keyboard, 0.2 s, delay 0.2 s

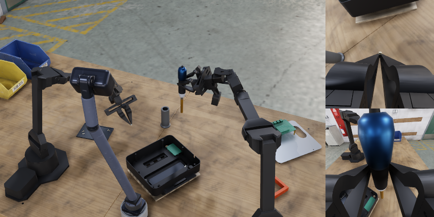R 58 936 1318, -89 34 32, 34 0 94, 29. L -166 1199 1384, 43 81 -41, -86 22 -46, 2. Camera 1282, -1 63 78, 100 2 0

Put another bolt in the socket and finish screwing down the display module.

R> x5 L> d42 r15 s14 k9 q6 l6 x2
